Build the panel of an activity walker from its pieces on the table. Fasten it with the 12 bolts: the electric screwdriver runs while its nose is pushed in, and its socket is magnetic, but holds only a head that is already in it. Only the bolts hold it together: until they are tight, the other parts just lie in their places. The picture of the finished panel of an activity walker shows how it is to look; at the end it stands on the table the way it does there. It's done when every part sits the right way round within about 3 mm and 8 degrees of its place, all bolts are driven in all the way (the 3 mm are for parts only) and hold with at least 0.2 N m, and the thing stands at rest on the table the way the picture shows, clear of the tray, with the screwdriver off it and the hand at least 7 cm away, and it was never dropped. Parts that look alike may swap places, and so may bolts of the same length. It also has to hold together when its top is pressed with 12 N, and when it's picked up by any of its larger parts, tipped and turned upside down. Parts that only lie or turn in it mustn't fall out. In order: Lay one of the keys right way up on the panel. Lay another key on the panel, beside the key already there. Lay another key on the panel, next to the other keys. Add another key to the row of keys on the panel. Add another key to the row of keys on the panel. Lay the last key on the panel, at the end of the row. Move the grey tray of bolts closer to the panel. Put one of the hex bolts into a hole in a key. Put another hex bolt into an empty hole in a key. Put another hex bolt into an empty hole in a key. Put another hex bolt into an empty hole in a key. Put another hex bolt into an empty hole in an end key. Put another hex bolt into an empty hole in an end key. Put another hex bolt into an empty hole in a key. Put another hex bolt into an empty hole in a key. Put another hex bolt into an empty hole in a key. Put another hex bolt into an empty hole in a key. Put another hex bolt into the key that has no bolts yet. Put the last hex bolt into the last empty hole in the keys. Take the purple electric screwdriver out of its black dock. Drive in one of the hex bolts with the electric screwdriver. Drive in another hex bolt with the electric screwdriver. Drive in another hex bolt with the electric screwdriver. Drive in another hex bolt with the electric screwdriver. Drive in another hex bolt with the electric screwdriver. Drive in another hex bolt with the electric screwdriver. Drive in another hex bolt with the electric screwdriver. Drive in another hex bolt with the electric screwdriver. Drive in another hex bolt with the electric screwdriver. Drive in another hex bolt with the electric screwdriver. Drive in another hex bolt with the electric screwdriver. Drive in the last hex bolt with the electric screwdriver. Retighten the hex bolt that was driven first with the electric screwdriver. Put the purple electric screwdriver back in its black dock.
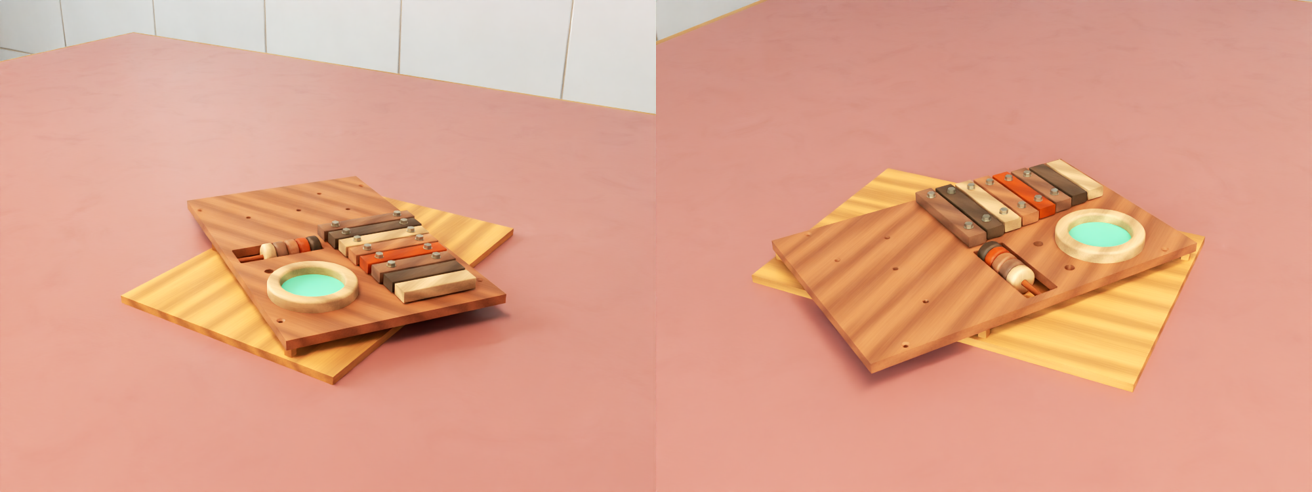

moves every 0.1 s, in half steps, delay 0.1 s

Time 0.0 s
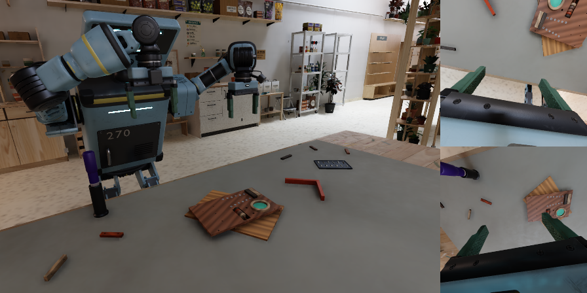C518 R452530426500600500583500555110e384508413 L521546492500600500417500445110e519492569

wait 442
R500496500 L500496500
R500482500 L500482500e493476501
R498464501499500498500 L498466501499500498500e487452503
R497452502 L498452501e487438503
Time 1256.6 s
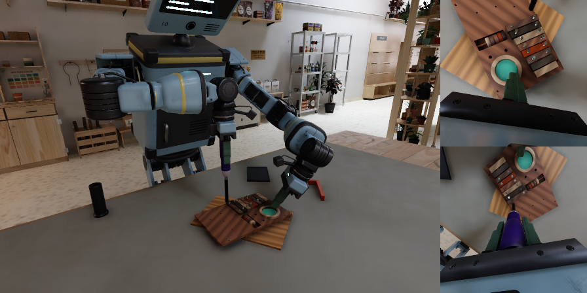C518 R502569430501600499519499402035e430514401 L539607423447584506512500599000e560548495

hold
R502500499
hold
hold
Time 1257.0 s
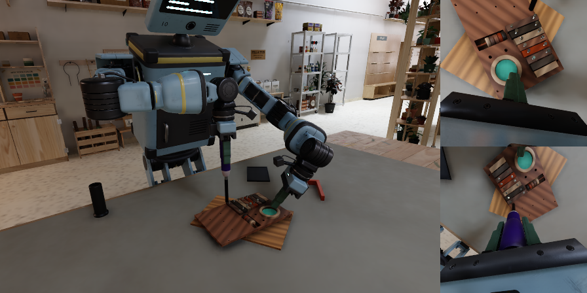C518 R502569430501600499519499402035e430514401 L539607423447584506512500599000e560548495

hold
hold
hold
hold
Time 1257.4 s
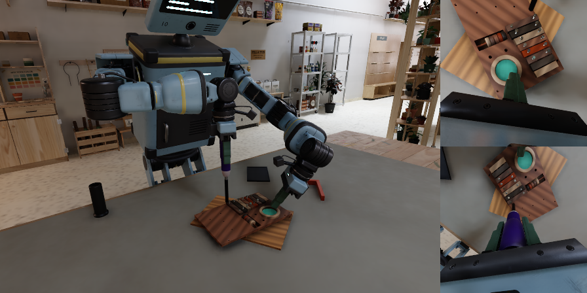C518 R502569430501600499519499402035e430514401 L539607423447584506512500599000e560548495

hold
hold
hold
hold
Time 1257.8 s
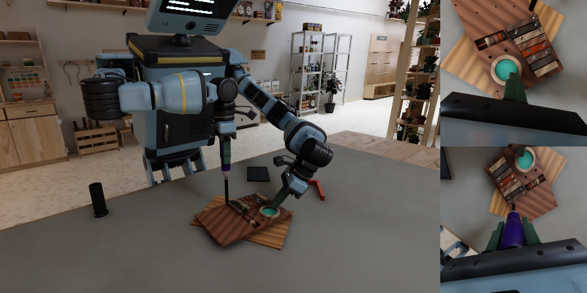C518 R502569430501600499519499402035e430514401 L539607423447584506512500599000e560548495

hold
hold
hold
hold
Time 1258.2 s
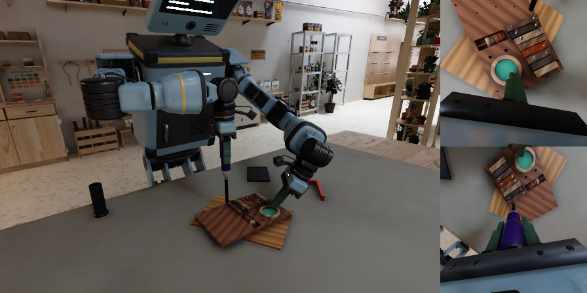C518 R502569430501600499519499402035e430514401 L539607423447584506512500599000e560548495

hold
hold
hold
hold
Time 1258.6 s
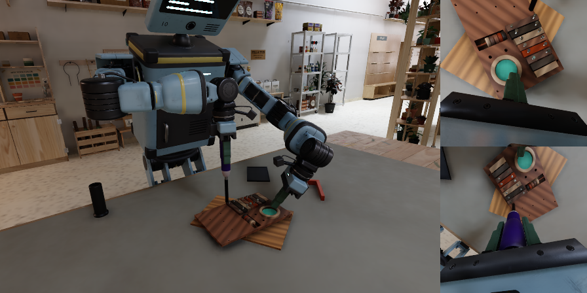C518 R502569430501600499519499402035e430514401 L539607423447584506512500599000e560548495

hold
hold
hold
hold
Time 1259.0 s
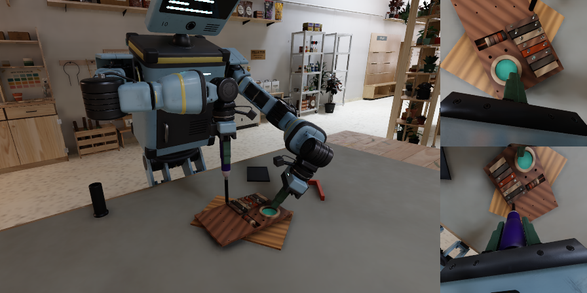C518 R502569430501600499519499402035e430514401 L539607423447584506512500599000e560548495

hold
hold
hold
hold
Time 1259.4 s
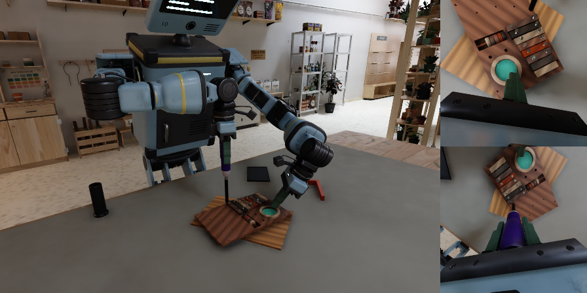C518 R502569430501600499519499402035e430514401 L539607423447584506512500599000e560548495

hold
hold
hold
hold
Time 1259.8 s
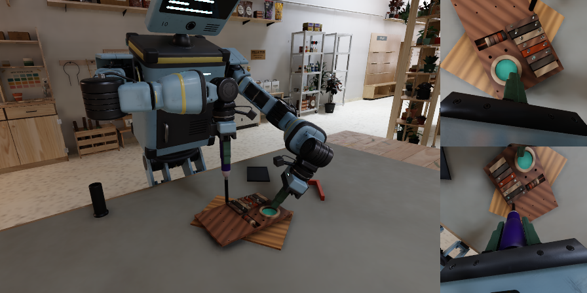C518 R502569430501600499519499402035e430514401 L539607423447584506512500599000e560548495

hold
hold
hold
hold
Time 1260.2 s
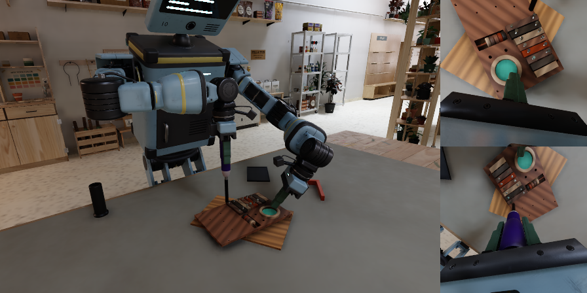C518 R502569430501600499519499402035e430514401 L539607423447584506512500599000e560548495

hold
hold
hold
hold
